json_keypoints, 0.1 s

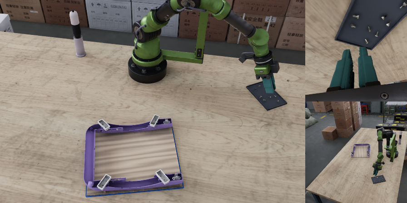R 101 505 75, 16 40 -90, -94 34 -2, 14. Camera 1114 230 961, -69 -13 -71, -18 98 0
{"arm": {"points": [82.0, 456.9, 183.3, 117.2, 499.5, 75.5, 85.7, 511.0, 75.0]}}

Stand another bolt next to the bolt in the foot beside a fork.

{"arm": {"points": [71.0, 474.2, 156.9, 100.7, 520.3, 48.9, 68.4, 529.0, 48.9]}}
